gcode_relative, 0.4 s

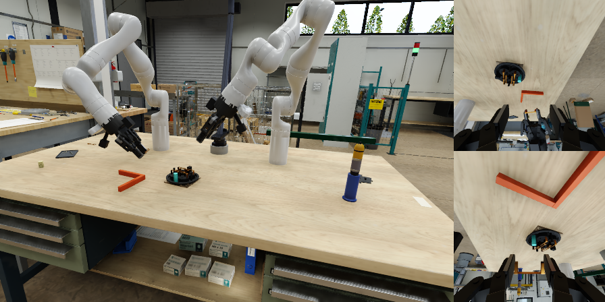R 524 -150 141, -20 61 -77, -95 -30 1, 45. L 512 101 220, 0 -58 -82, 100 0 0, 63. Camera 1278 377 410, -93 -24 -29, -26 96 3

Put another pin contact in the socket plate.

T1 G91 G1 X5.8 Y69.0 Z6.9 A7.2 B1.9 C-11.2 S35.5
T2 G91 G1 X17.5 Y-62.8 Z-5.2 A1.0 B0.3 C-0.1 S63.3
